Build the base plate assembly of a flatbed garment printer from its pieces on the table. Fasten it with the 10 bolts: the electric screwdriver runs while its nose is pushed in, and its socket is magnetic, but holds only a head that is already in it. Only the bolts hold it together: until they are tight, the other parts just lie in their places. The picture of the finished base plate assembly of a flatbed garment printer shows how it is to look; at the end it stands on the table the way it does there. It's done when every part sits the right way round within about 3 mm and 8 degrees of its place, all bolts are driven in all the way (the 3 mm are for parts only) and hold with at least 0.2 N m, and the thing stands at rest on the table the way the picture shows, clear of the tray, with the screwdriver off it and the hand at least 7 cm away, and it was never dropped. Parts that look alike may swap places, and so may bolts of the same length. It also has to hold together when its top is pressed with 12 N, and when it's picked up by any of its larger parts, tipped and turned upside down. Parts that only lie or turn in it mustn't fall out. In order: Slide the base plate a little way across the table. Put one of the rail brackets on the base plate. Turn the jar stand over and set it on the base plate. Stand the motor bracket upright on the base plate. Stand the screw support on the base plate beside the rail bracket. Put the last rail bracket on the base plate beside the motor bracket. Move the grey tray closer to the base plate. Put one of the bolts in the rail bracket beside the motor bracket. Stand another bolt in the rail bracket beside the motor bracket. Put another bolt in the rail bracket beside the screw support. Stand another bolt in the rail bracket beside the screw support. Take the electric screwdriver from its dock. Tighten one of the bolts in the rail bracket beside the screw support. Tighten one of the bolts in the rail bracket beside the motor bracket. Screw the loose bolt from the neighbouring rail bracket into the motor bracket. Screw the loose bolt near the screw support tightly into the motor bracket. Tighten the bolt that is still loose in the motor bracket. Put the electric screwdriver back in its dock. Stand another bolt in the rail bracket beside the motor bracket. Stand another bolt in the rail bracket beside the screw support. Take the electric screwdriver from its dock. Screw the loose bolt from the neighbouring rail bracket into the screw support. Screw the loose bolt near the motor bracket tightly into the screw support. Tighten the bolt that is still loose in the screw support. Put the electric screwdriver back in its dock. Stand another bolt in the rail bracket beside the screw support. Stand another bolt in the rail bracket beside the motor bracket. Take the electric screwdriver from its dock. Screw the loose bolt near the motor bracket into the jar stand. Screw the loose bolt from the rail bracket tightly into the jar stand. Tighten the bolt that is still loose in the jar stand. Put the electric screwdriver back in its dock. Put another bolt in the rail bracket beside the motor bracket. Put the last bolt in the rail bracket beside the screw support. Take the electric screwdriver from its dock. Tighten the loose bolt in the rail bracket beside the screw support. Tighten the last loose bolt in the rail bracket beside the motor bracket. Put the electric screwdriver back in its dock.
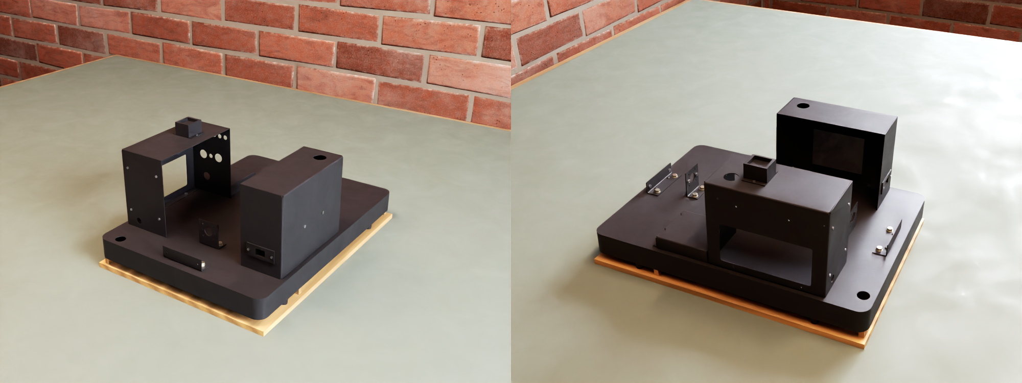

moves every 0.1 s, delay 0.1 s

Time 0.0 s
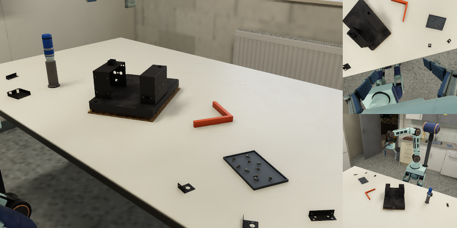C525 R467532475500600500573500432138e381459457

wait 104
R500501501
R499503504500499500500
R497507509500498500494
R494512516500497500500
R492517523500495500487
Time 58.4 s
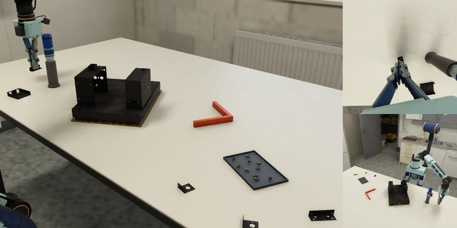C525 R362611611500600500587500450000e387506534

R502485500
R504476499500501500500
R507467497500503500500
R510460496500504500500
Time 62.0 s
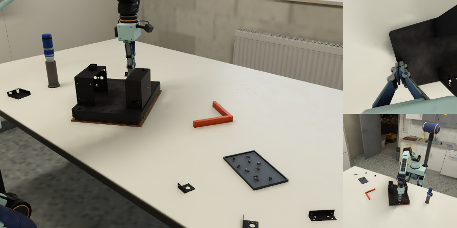C525 R466607579500600500483500402000e426502508

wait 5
R500501500500501500500
R501504500
R501507500
R501509500
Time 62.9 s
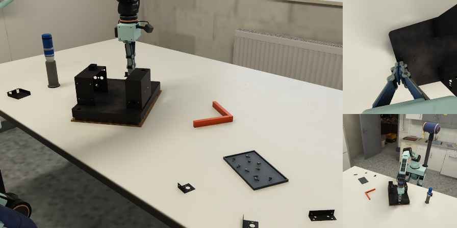C525 R466608579500600500482500402000e426503509

R500508500
R500506501
R500503501
R501501500
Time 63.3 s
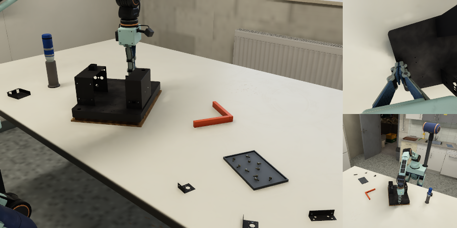C525 R466611579500600500482500402000e426505509

hold
hold
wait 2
R499501500
R500503500
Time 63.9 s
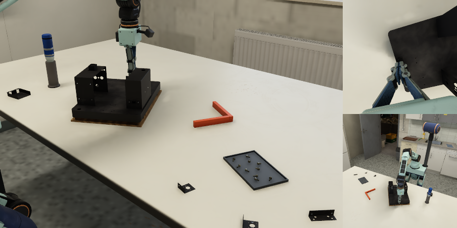C525 R467611579500600500482501402000e427505509

R500504500
hold
hold
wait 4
R500501500500500500514
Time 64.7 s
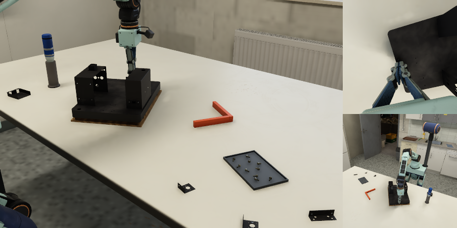C525 R467612579500600500482501402000e427505509

hold
hold
R500501500500500500494
hold
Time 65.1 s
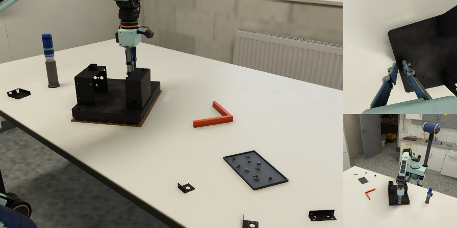C525 R466612579500600501482501402020e427505509

hold
hold
R500501500
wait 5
R500500500
R500498500
R500497500
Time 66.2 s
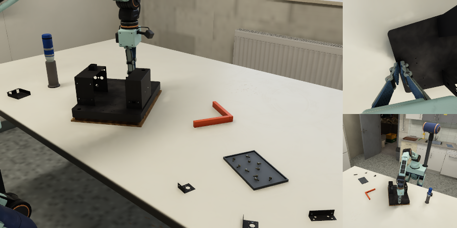C525 R466612579500600501482501402007e427505509

hold
hold
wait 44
R500499500
R500495500
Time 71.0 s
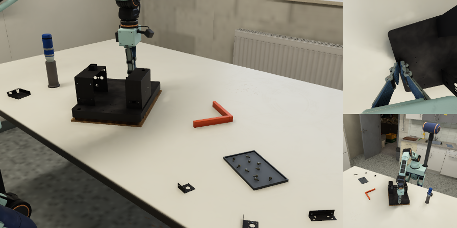C525 R466612579500600501482501402007e426505509

R500489501
R499483501
R499480500
R499482500
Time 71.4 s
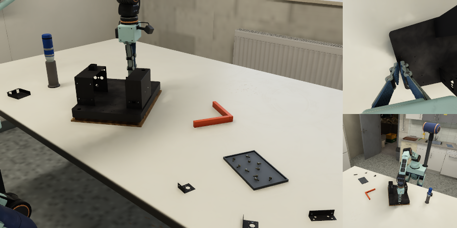C525 R466606579501600501482501402007e425501508

R500486500
R499493500
hold
hold
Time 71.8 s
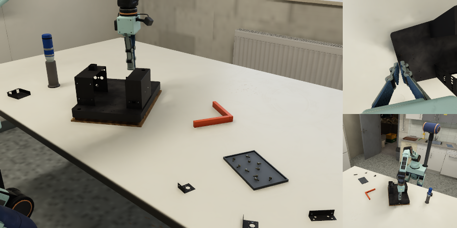C525 R466601579501600501482501402007e424500508

hold
hold
B500502500
B500508500
R500500500 B500516500
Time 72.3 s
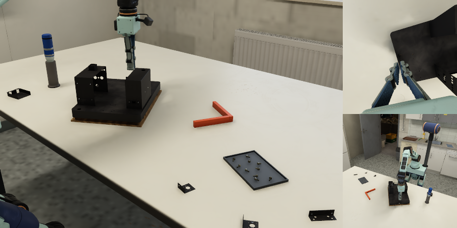C525 R465601580500600501482501402007e423500508

B500524500
B500528500
B500530500
B500527500
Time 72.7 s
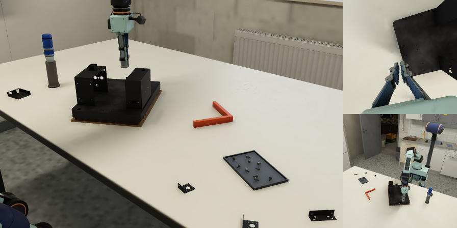C525 R457601588500600501482501402007e415500516

B500522500
B500515500
hold
hold
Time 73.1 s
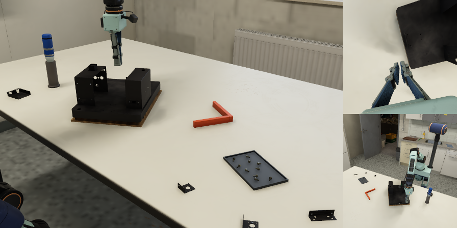C525 R451601592501600500482501402007e410500521

hold
hold
hold
hold
hold
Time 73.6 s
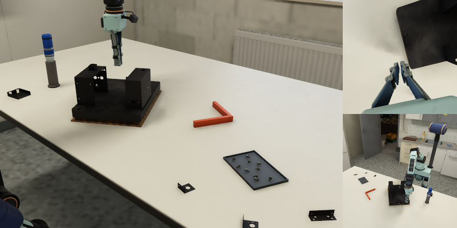C525 R452601592500600501482501402007e410500521

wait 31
R500497500
R499494499500499500505
R495488499500494500500
R490483498500488500500
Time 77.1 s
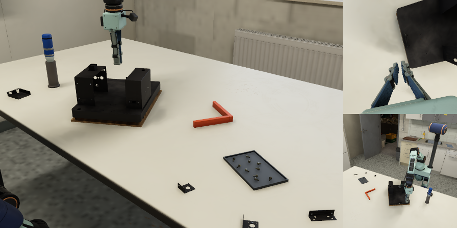C525 R450597592500600501488501401012e409498520

R483479496500481500500
R476477494499474500507
R471476494499469500500
R468477493500466500504
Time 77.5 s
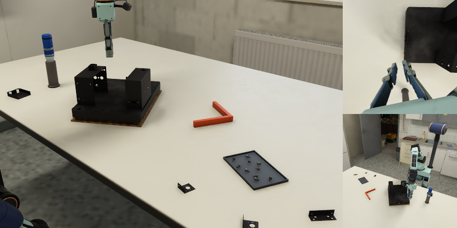C525 R439587589501600501529500404022e405489515

R467478493500465501500
R466477493499464501504e492483484
R466477493499465500500
R465477492500465501504
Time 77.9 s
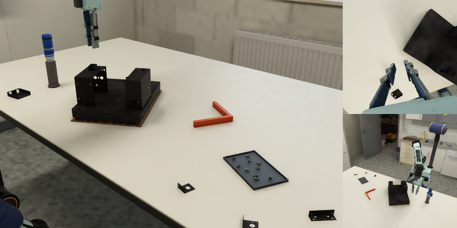C525 R426579586501600501570500428029e400480507

R465477492499465501500
R464478491499464501505
R464481490499464500500
R466485489500465500504e490489485
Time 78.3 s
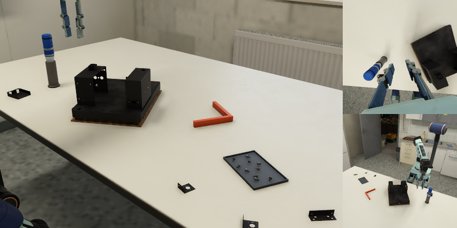C525 R410569582501600501597499475040e393473500

R465489490499465501500
R465492491499465501504
R465496491498465501500
R467498489497466500504
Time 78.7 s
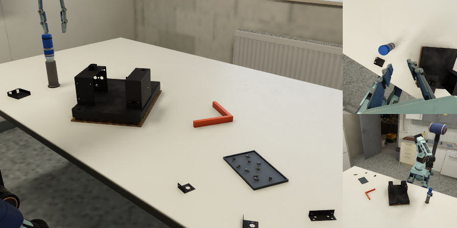C525 R393566577501600499594500535053e389469495

R469500490494468498500
R470501491491470495503e497502512
R471502493489473492500
R472502492488477489503
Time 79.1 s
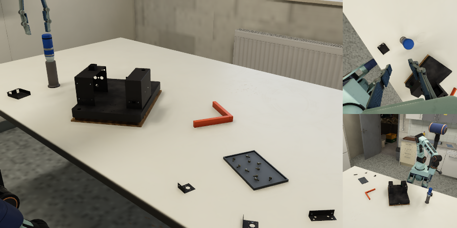C525 R382566574511599490573499569058e386469498

R473506492487482486500
R474512493487487484503
R477522494488492485500
R480531495490496486500
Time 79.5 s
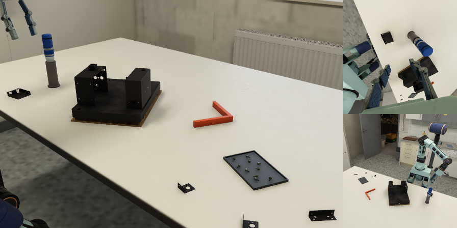C525 R369573570538589475556500583065e380474514

R483539496491498488500
R484544497493499490504e490533545
R486547497494500491500
R487548497495500491500
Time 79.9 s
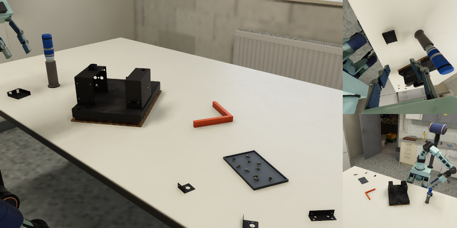C525 R363590569551579466555500584069e375488534

R489542497496500493500
R491536496496500494500
R494525497497500496500
R496516499499500497500
